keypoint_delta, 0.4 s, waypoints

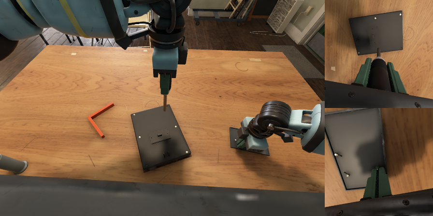R 319 541 210, 0 100 -1, -13 -1 -99, 3. L 7 266 272, 0 100 0, 5 0 100, 31. Base. Head 3 54. Camera 556, 0 81 59, 100 0 0

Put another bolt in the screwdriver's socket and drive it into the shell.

R502500500502501503500501494 L500499499499501472502501530 B500500500 E499500
